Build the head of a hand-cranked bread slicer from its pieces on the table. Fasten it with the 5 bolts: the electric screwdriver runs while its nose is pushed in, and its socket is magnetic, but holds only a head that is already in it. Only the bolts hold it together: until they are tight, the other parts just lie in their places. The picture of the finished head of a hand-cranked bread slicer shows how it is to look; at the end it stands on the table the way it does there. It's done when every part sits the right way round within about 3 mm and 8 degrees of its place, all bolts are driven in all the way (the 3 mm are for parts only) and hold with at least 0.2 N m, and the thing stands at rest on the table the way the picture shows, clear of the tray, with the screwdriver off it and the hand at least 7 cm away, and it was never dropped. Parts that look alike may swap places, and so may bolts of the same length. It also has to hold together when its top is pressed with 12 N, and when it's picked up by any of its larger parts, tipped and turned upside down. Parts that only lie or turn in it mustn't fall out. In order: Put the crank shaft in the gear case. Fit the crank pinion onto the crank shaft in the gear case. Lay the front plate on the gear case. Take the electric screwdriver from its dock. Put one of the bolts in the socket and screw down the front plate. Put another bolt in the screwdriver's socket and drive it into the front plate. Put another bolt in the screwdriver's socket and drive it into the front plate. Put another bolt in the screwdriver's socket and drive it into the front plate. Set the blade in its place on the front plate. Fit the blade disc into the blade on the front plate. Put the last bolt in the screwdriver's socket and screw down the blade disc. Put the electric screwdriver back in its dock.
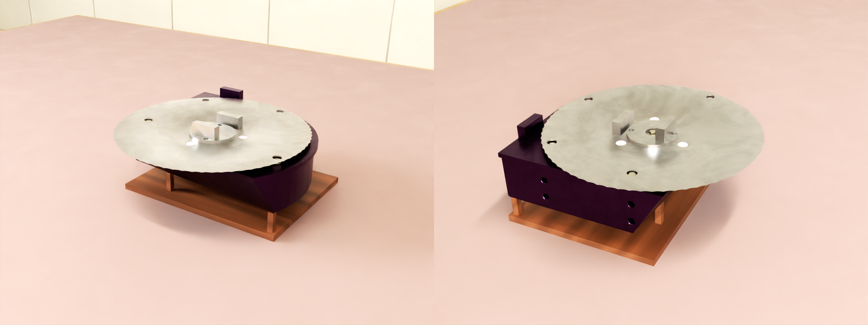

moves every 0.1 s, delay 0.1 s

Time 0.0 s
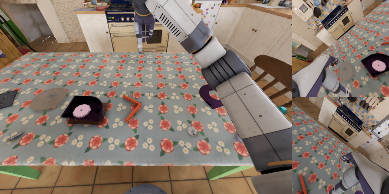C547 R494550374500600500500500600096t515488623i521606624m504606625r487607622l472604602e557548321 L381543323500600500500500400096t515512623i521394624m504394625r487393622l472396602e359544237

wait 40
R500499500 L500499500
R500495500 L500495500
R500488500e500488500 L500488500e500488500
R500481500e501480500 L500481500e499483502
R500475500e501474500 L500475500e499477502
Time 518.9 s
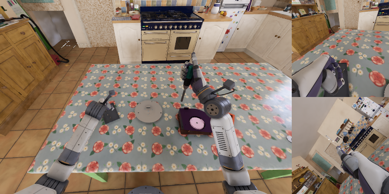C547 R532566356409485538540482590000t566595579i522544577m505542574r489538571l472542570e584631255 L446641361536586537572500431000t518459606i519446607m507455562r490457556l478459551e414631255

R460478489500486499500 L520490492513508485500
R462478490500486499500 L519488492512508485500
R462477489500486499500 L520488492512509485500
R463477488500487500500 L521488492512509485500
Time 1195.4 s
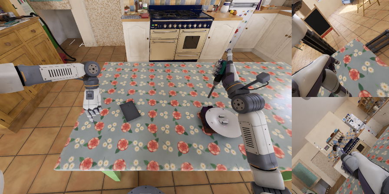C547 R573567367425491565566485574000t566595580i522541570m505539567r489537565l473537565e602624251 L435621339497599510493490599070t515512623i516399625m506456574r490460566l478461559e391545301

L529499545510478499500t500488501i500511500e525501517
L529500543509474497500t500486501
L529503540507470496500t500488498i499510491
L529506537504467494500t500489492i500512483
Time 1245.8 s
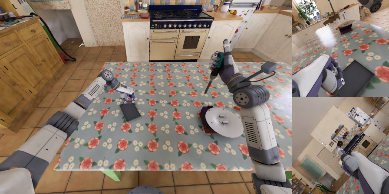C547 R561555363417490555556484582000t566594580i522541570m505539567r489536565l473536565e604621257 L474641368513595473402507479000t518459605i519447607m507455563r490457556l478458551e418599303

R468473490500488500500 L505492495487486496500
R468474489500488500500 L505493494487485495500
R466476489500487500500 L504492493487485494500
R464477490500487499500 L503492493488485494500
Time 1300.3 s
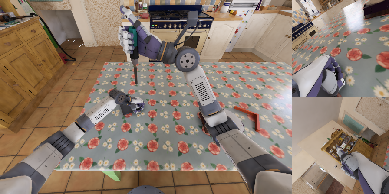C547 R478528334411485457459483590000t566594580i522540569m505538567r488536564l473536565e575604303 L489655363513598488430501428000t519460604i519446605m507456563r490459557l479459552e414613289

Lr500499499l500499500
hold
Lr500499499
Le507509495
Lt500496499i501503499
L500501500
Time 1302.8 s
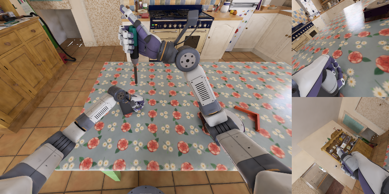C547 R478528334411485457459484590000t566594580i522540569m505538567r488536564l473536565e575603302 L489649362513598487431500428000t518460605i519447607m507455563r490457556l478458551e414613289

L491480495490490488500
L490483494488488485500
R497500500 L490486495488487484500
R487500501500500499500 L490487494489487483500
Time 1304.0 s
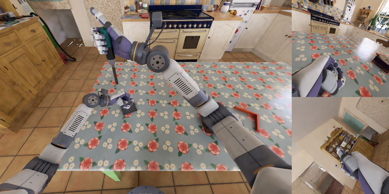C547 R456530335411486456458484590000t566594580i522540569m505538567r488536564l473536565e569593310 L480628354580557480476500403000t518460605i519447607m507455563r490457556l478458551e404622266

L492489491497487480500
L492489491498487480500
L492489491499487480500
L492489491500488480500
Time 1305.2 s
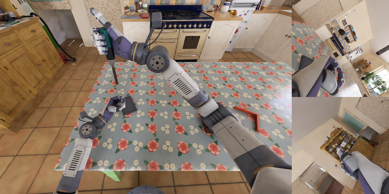C547 R456530335411486456459485590000t566594580i522540569m505538567r488536564l473536565e569593310 L475610348595484525526500403000t518460605i519447607m507455563r490457556l478458551e425637232

L503498501501500500500
hold
hold
hold
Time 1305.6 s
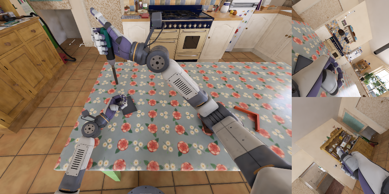C547 R456530335411486457459485590000t566594580i522540569m505538567r488536564l473536565e569593310 L477609348595483525526500403000t518460605i519447607m507455563r490457556l478458551e426637233

hold
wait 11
Lt501494498
hold
hold
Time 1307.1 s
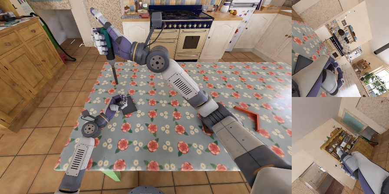C547 R456530335411486457459485590000t566594580i522540569m505538567r488536564l473536565e569593310 L477609348595483525526500403000t518460606i519447607m507455563r490457556l478458551e426637233

hold
Lt501495497
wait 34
R500500500
R503508501500499499500 L500500500500501500500
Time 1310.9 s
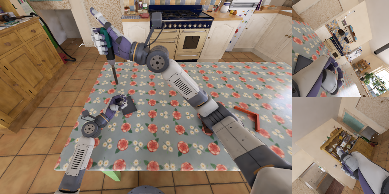C547 R456530335411486457459485590000t566594580i522540569m505538567r488536564l473536565e569593310 L477609348595483525526500403000t518459606i519447607m507455563r490457556l478458551e426637233

R508520503500498499500 L500500499500503500500
R512531507500497499500 L500500500500503500500
R514537509501496499500 L500500500
R512535507
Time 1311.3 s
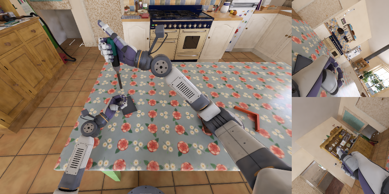C547 R460539337412487454456485588000t566594580i522540569m505538567r488536564l473536565e572597307 L477609348596483522523500403000t518459606i519447607m507455563r490457556l478458551e425637234

R507530503501498499500
R503524500
R500520500
R500512500
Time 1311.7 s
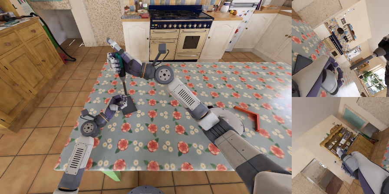C547 R463552338413488451453485587000t566594580i522540569m505538567r488536564l473536565e573606301 L477609348596483522523500403000t518459606i519447607m507455563r490457556l478458551e425637234

Rr500501495
hold
hold
R500500500
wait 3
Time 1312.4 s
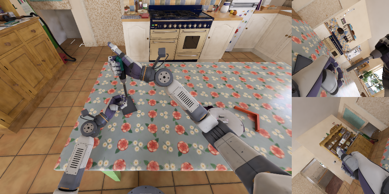C547 R463554338414488451453485587000t566594580i522540569m505538567r489535564l473536565e573608299 L477609348596483522523500403000t518459606i519447607m507455563r490457556l478458551e425637234

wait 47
L500500500500501500500
L501498500500505500500
L501496499500508500500
L501496499500509500500
L500497499500508500500
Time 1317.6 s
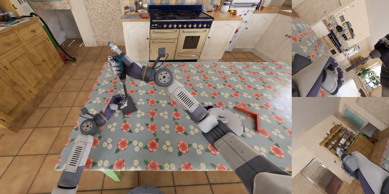C547 R463554338414488451453485587000t566594580i522540569m505538567r489535564l473536565e573608299 L477608348597483516517500401000t518459606i519447607m507455563r490457556l478458551e423636236

L500497500500505500500
hold
hold
hold
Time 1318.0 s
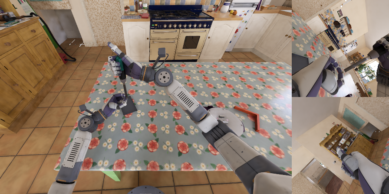C547 R463554338414488451453485587000t566594580i522540569m505538567r489535564l473536565e573608299 L477607347598483509509500400000t518459606i519447607m507455563r490457556l478458551e421635239

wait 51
L500499500500501500500
L500496501500503500500
L500495501500504500500
L500497501
L500498500
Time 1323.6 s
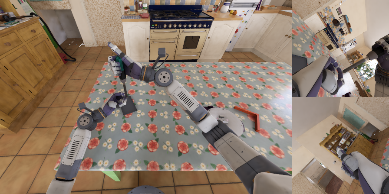C547 R463554338414488451453485587000t566594580i522540569m505538567r489535564l473536565e573608299 L477606347598483505505500400000t518459606i519447607m507455563r490457556l478458551e420635241

hold
L500498500
L500499500
L501499500
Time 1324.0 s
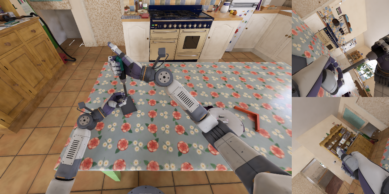C547 R463554338414488451453485587000t566594580i522540569m505538567r489535564l473536565e573608299 L477605347598483505505500400000t518459606i519447607m507455563r490457556l478458551e420635241

L501499500
hold
hold
hold
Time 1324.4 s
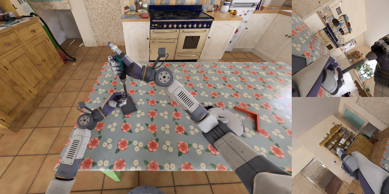C547 R463554338413488451453485587000t566594580i522540569m505538567r489535564l473536565e573608299 L478605347598483505505500400000t518459606i519447607m507455563r490457556l478458551e420635242

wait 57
Lt500497498i501503498
Lt500499500i500501500
R500499500 Lt500502500i500498500
L500500499t500504500i499496500
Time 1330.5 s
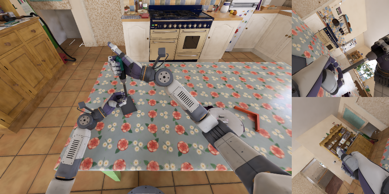C547 R463554338413488451453485587000t566594580i522540569m505538567r489535564l473536565e573608299 L478605347598483505505500400000t518460606i519447608m507455563r490457556l478458551e420635242

hold
Lm500501503r500501502l500501501
Lt499504500i499496500m500501506r500503503l501502505
Lm500500507r500502506l500501503
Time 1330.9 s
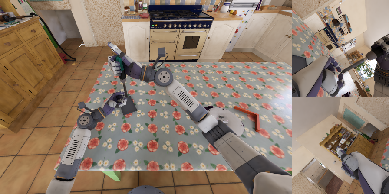C547 R463554338414488451453485587000t566594580i522540569m505538567r489535564l473536565e573608299 L478605347598483505505500400000t518463606i518443607m507456564r490458557l478458552e420635241

Lm500500506r500501504l501502506
Li500499500m499500505l500501504
Lr500500502
Lr500500502l500500502
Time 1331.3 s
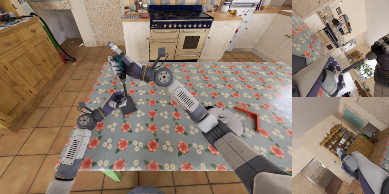C547 R463554338414488451453485587000t566594580i522540569m505538567r489535564l473536565e573608299 L478605347598483505505500400003t518466606i518439608m506457572r490459562l479461558e420635241

R501497500 L499500500t500501500m500500502r500500502
R501493500 L496501500r500500502
R502488499i500500496 L492502500r500500502
R505483498e508489508 L488504500r500500502
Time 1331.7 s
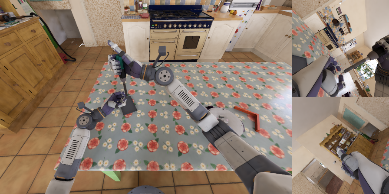C547 R463552338414487451453485587000t566594580i522540569m505538567r489535564l473536565e573607300 L477605347598483505505500400004t517467606i518439608m506457574r490460564l478461559e419635241

R513484498500501500500 L487505499
R527495498500503501500m500502495 L489505499
R538506498500504501500 L495500500500500501500
R543512496500504501500 L507489502500502505500
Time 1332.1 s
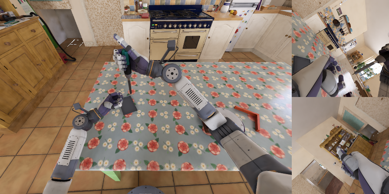C547 R471548338412487454456485589000t566594580i522540569m505538567r489535564l473536565e579605300 L472607347598483505505500400004t517467606i518439608m506457574r490460566l479461559e418634240

R543511496500504502500 L518478506500504509500
R543512496499504502500i500501495 L527470511500505512500
R542511496499504502500e527510470 L533468514500506515500
R543510497500504501500 L539471515501507518500e491480555
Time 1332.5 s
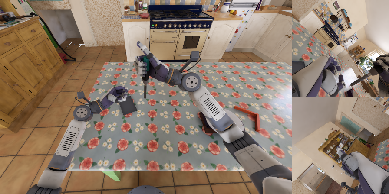C547 R489553337410484460462485591000t566594580i522540569m505538566r489535564l473536565e591610289 L480598350600497499499500400004t517467606i518439608m506457574r490460566l479461559e411631249

R545509497500504501500l500500497 L544477516502508521500
R546508496500504502500 L548485518502508522500
R546507496500504502500 L549491518502508522500
R544506497500504502500m500502495 L549499515503508521500
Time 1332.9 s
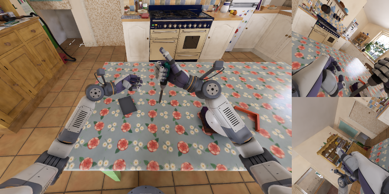C547 R508557335408481467469484594000t566594580i522540569m505538566r489535563l473535565e602614275 L499591357596527488487500401004t517467606i518439608m506457574r490460566l479461559e411622274

R544507498500504502500 L549506514504508521500
R544509498500504502500l500501497 L548511515505508521500
R544510497500504501500 L547514516506508520500
R543508496500504501500m500502495 L546517514506508519500e529470534
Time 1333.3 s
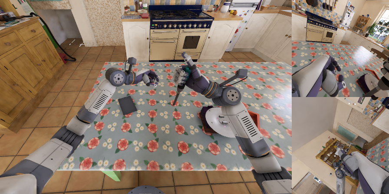C547 R527560335406478473476484596000t566594580i522540569m505538566r489535563l473535564e607617261 L519595363581555479475500403004t517467606i518439608m506457574r490460566l479461559e422611294

R543506496500504502500 L544521513506507518500e528470530
R543505496500504502500 L540526514506506517500
R543506495500504502500 L536531513505505515500
R544507495500504502500e505500476 L532536512505505513500
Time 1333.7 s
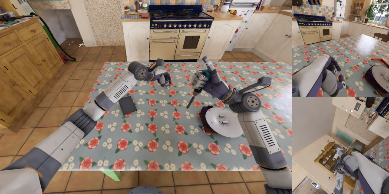C547 R545563333405476479483484597000t566594580i522540568m505538566r489535563l473535564e610618250 L536606369562575477465500406004t517467606i518439608m506457574r490460566l479461559e435600306

R544508495500504502500 L525534509505504510500
R543508496500504501500 L518526506504503506500
R542508497500504501500 L511516503502501504500
R543508498500504502500 L505508501501500502500
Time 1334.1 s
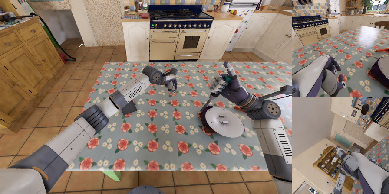C547 R564567332405473486490484598000t566594580i522540568m505538566r489535563l473535564e611618241 L545619373550584478459501409004t517467606i518439608m506457574r490460566l479461559e448596309

R543509498500504502500
R543508497500504502500e502498491
R542507497500504502500
R543507497501504501500
